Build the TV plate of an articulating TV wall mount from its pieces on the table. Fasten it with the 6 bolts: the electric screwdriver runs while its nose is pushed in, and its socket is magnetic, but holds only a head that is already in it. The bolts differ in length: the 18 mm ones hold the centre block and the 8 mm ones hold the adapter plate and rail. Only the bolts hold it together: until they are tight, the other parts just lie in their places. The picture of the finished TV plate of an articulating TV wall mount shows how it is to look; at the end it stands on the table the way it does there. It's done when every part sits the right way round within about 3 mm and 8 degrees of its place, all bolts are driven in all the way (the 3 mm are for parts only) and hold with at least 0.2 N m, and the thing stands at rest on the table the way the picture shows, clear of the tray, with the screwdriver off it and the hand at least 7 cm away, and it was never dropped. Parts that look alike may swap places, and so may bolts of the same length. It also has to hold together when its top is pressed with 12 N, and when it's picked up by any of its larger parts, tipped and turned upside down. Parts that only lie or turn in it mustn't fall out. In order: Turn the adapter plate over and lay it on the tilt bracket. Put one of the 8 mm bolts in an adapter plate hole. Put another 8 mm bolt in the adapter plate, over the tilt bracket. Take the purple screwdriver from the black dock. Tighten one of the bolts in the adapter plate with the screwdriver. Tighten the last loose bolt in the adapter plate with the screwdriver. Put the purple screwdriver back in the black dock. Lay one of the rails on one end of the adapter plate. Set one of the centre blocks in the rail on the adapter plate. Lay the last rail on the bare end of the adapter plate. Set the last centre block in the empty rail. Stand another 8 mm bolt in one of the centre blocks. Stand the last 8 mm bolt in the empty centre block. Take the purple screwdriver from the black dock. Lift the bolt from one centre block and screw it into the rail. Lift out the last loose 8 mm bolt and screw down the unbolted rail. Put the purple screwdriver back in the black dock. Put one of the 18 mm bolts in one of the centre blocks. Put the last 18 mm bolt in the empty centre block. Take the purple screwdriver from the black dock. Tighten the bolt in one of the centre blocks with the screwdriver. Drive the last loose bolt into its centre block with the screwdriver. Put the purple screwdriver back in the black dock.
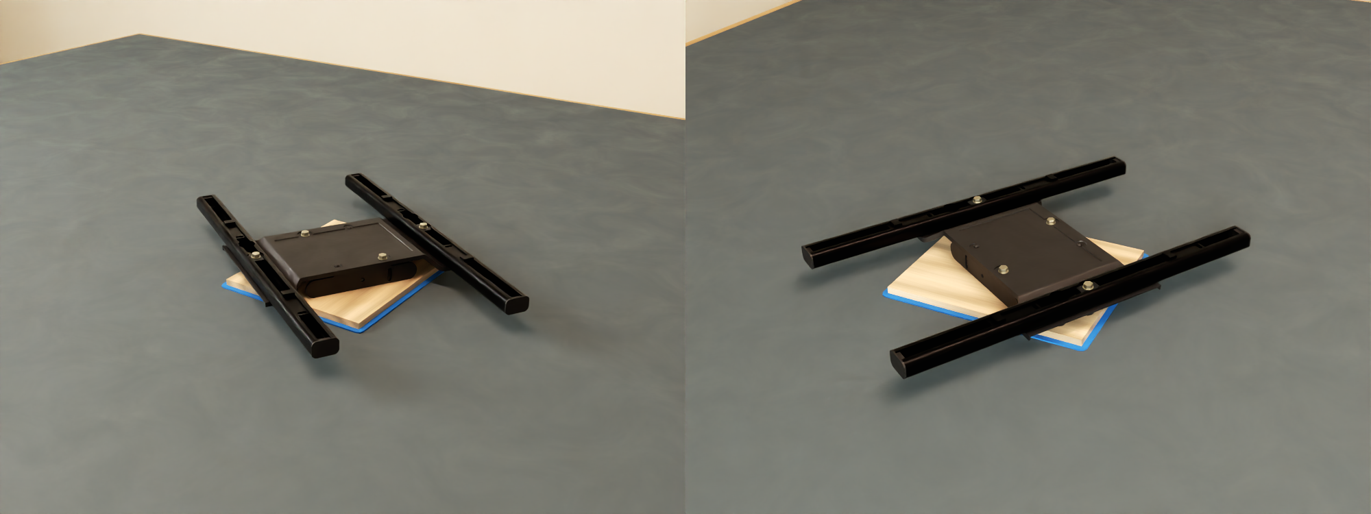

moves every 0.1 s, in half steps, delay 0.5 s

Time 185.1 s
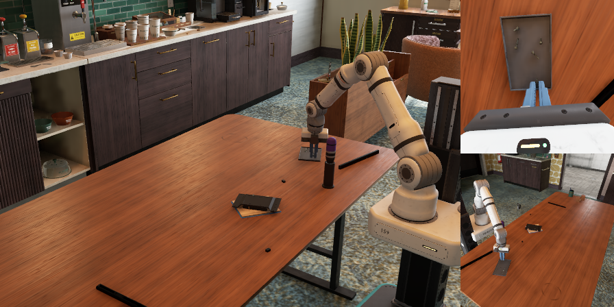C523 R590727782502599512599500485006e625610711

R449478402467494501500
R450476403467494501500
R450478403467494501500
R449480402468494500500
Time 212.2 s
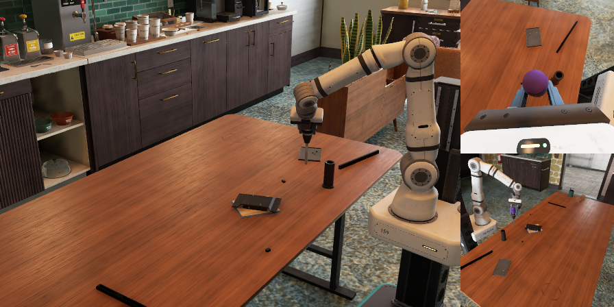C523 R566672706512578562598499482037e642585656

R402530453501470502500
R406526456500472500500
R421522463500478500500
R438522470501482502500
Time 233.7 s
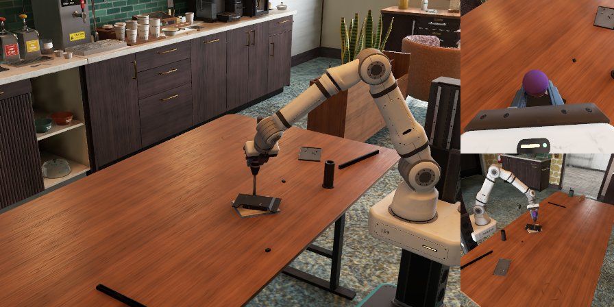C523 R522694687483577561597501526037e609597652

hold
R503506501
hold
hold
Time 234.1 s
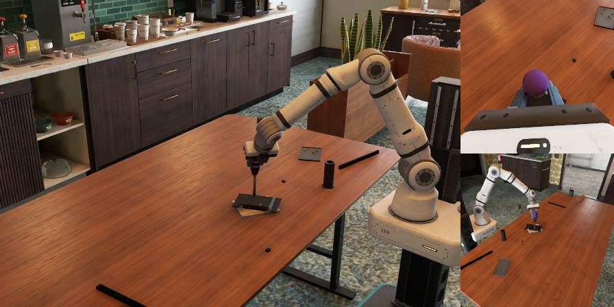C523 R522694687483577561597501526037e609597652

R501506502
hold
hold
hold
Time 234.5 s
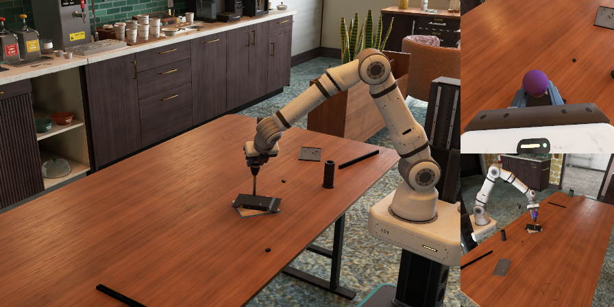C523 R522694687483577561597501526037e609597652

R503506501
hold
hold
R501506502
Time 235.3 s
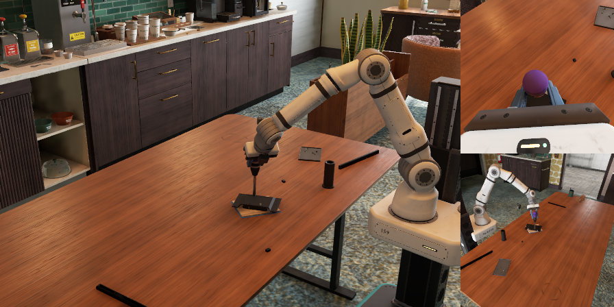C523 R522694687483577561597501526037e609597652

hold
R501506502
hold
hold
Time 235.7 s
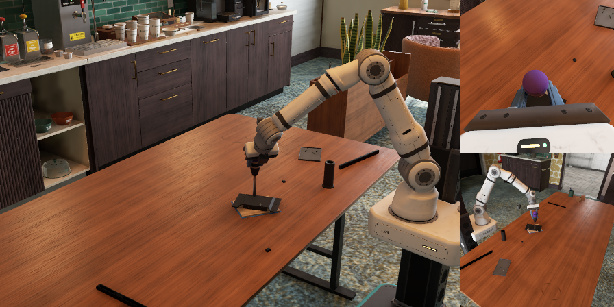C523 R522694687483577561597501526037e609597653

R503506501
hold
R503508501
hold
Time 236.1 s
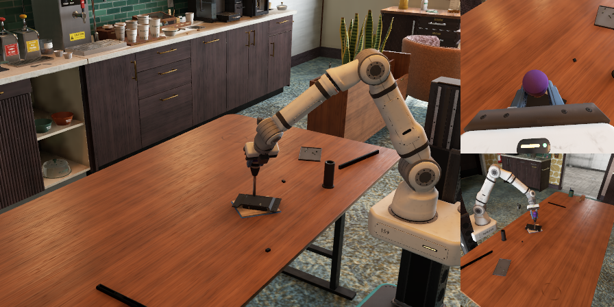C523 R522695687483577561597501526037e609597652

hold
R501506502
hold
hold
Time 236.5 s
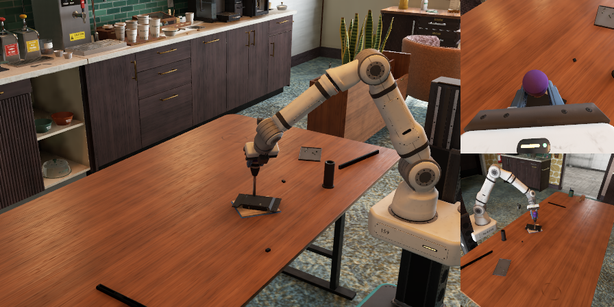C523 R522695687483577561597501526037e609597652

hold
hold
hold
hold
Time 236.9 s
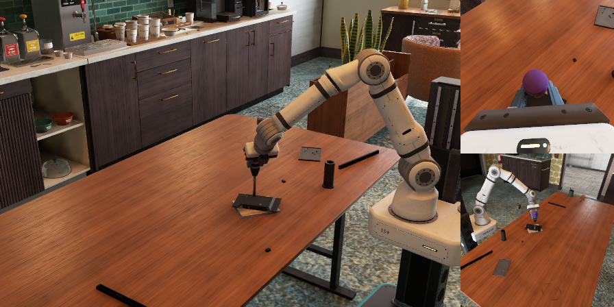C523 R522695687483577561597501526037e609597652

R503504501
hold
R502502499501498497500
R500500500501494497500
R500500500501492497500
R501502502499490498500
hold
R503502501499496498500
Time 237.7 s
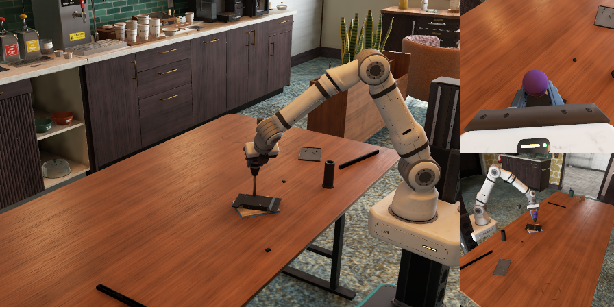C523 R522694687483577561597501526037e609597652

hold
hold
hold
hold
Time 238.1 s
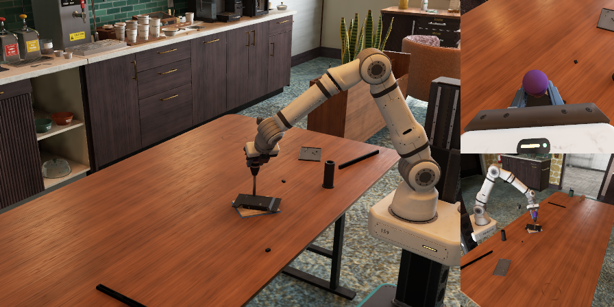C523 R522694687480577560595500532037e610596653

hold
hold
R501498502
R501496502
R503492501
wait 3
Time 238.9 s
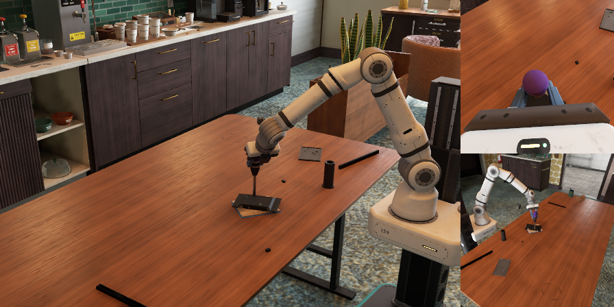C523 R522694687479577560595501532037e611596653

hold
hold
hold
hold
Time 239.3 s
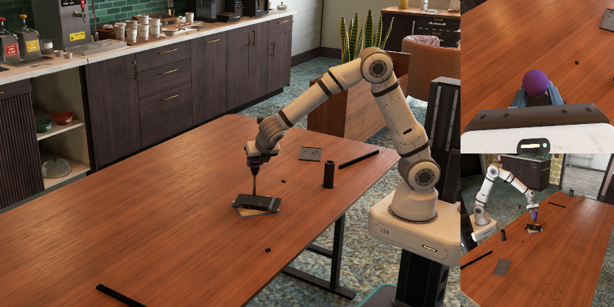C523 R522693687479578560595500532037e611596653

hold
R500496500
R500494500
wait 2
R502496499
hold
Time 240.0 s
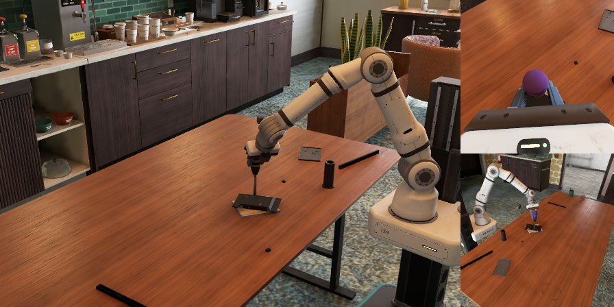C523 R522693687480578560595500532037e611596653

hold
hold
hold
hold
hold
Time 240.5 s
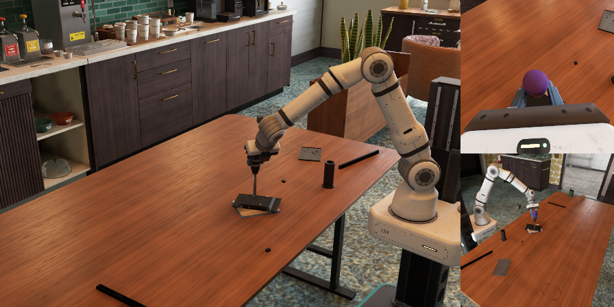C523 R522693687480578560595500532037e612595653

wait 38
R500496500
R500490500
R502484499
R503480493500502500500
R506478481
R512484460500504500500
R517488444500506500500
R518492434500508500500
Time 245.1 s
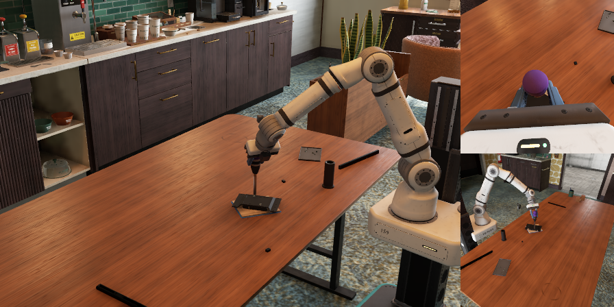C523 R522692687480578560595500532037e612595653

R516494438499508498500
R513500455
R508506473
R504508488498502501500
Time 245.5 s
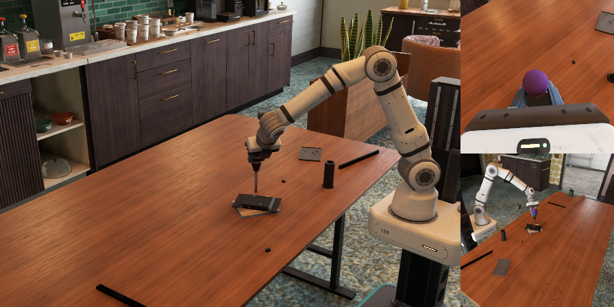C523 R523688683481578560595500531037e614594651

R501508494
hold
hold
hold
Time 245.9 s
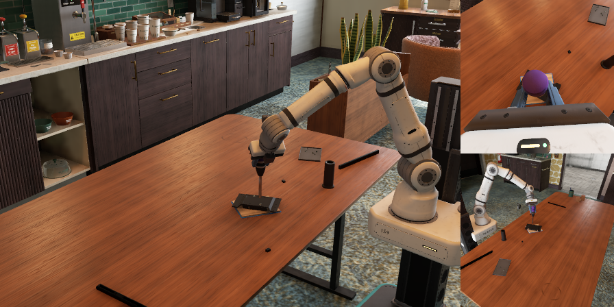C523 R526688671484578560596499526037e615594647

hold
hold
hold
hold
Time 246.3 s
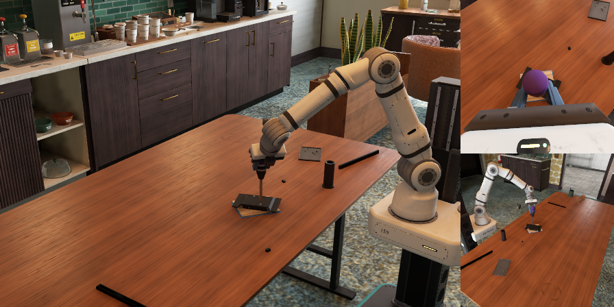C523 R527690669485579560597500525037e614595647

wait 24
R500500500
R501502502
R501504502
R502506499
R502508499
R500508500
R500506500
R500506500
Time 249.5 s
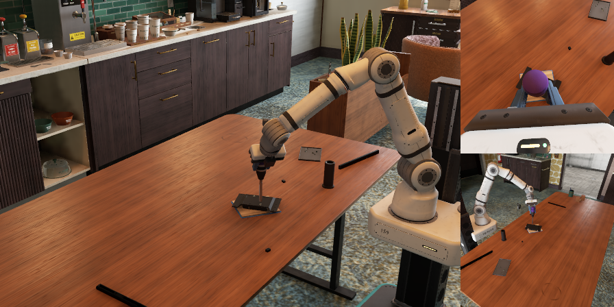C523 R527690670484579560597500525037e614595647

R502504499
R502504499
R502506499
R500508500
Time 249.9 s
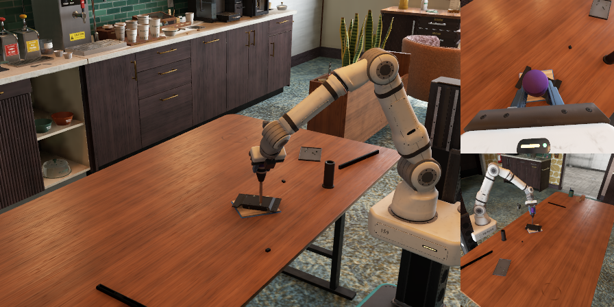C523 R527692670484579560597500525037e613595646

hold
hold
hold
hold
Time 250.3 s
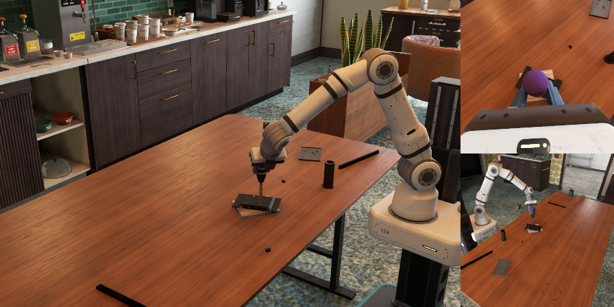C523 R527693669484578560597500525037e612595646

hold
hold
hold
hold
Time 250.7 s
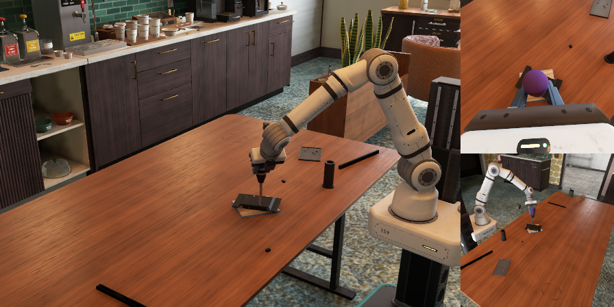C523 R527693669484578560597500525037e612595646

R500504500
R500506500
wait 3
R501506502
hold
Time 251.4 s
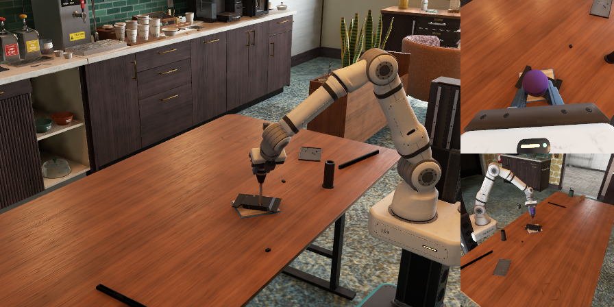C523 R527693669484578560597500525037e612595646

hold
R500506500
hold
hold
R501506502
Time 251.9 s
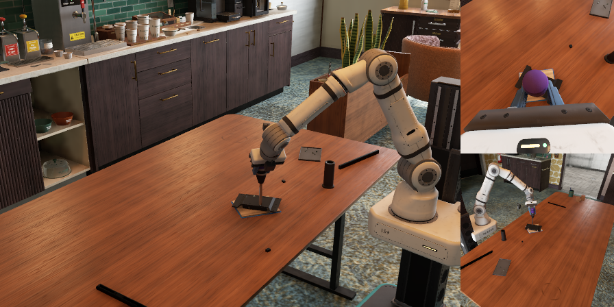C523 R527694669484578560597500525037e612596646

hold
hold
hold
R500506500
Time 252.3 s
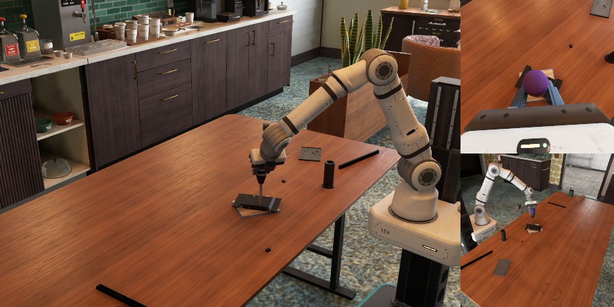C523 R527694669484578560597500525037e612596646

hold
hold
R501506502
R501508502
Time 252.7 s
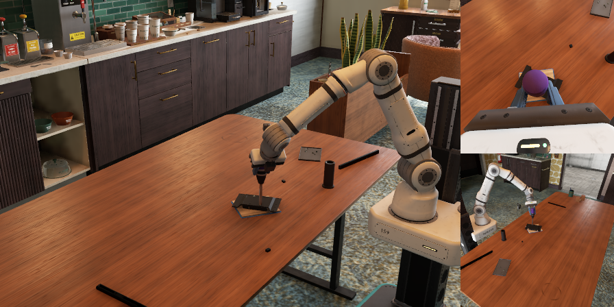C523 R527694669484578560597500526037e612596646

hold
hold
hold
hold
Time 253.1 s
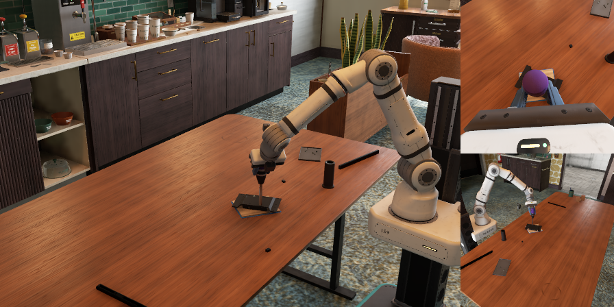C523 R527694669484578560597500525037e612596646

hold
hold
hold
R500506500
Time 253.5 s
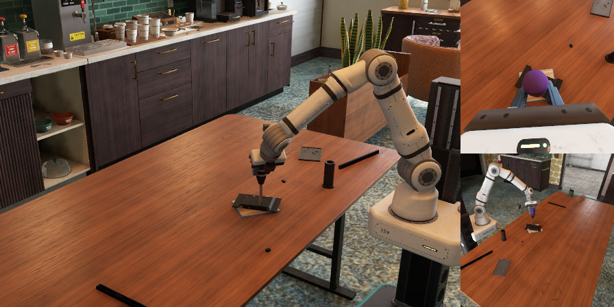C523 R527694669484578560597500526037e612596646

hold
R501508502
hold
R501506502499500498500
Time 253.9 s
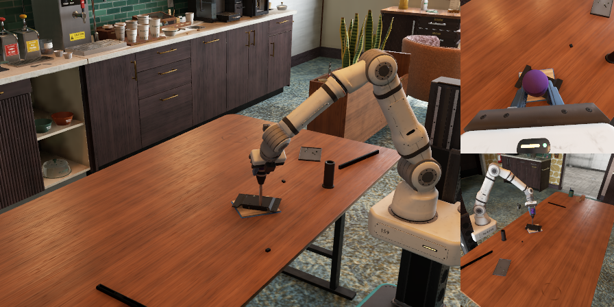C523 R527694669484578560597500526037e612596646

hold
hold
hold
hold
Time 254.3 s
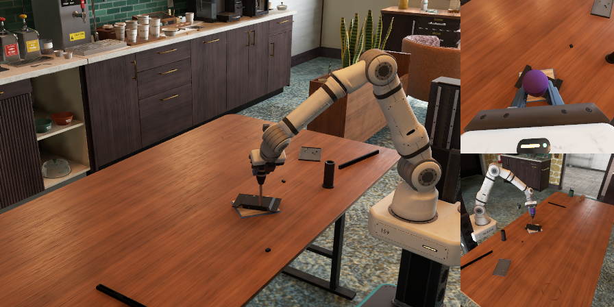C523 R527695669484578560597500526037e611596646

hold
hold
hold
hold
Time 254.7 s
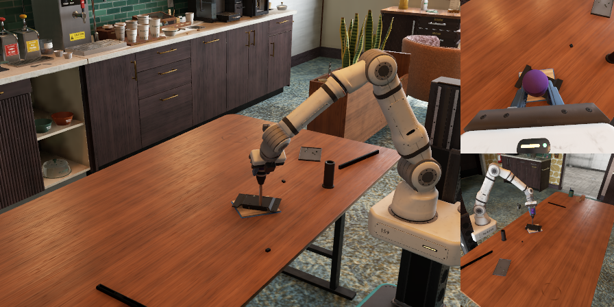C523 R527695669484578560597500526037e611596646

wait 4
R503502501
R502500499499496498500
R502500499499492498500
R500502500499490498500
R500504500499490498500
hold
hold
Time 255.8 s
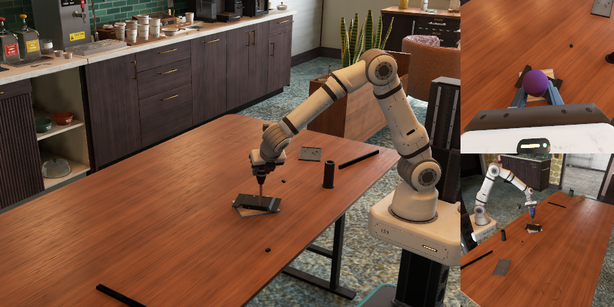C523 R527694669484578560597500526037e612596646

hold
hold
hold
hold
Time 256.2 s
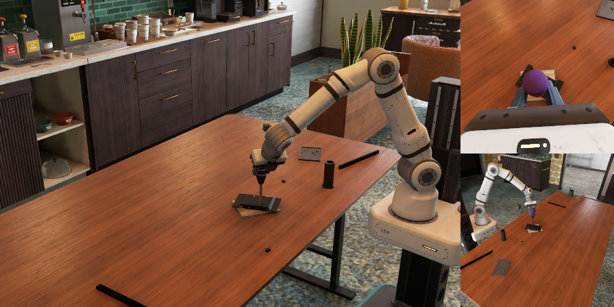C523 R526694669480578559595500533037e613595647

R502502499
R503500501
R503496501
R503494501
R502492499
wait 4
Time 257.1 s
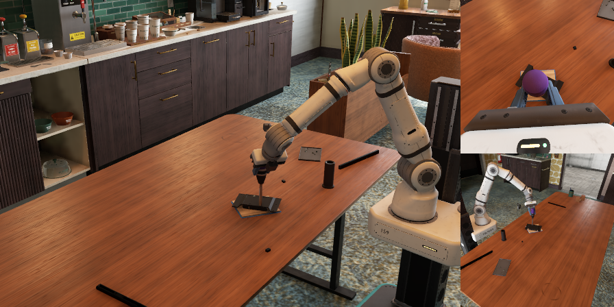C523 R527694670480579558595500533037e614595647

hold
hold
hold
hold
hold
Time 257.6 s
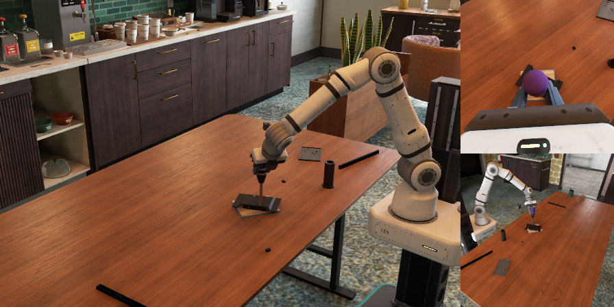C523 R527693669480579558595500533037e614594647

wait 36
R500496500
R500488500
R501480502
R507472507500502500500
R516470513501506502500
R534470525501512502500
R553470538502518499500
R571468553502524499500
R581464561500526500500
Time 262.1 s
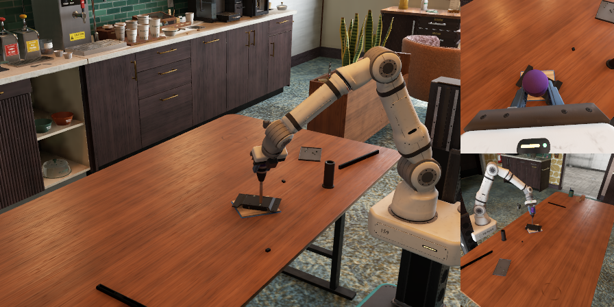C523 R527690670481579558595499532037e616594647

R585464563500528500500
R586464564500528500500
R586468564502528499500
R587468562502528499500
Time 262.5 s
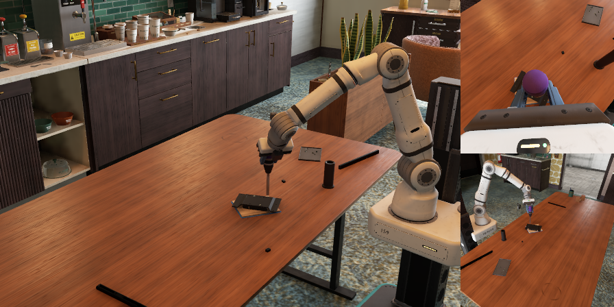C523 R535685675486578560597499523037e621591649

R587474562500530500500
R587480562500530500500
R588484563502530499500
R589486565502530499500
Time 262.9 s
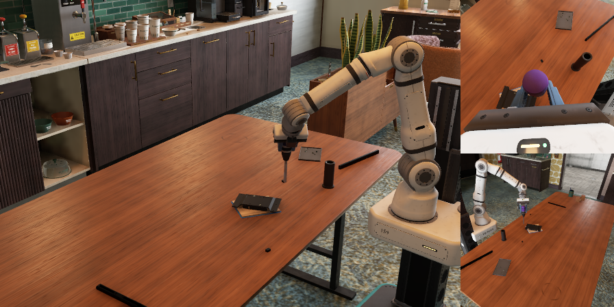C523 R554678690499579562600500502037e636586653

R590486567500530500500
R589488565500528500500
R580490559502526499500
R565496552501524497500
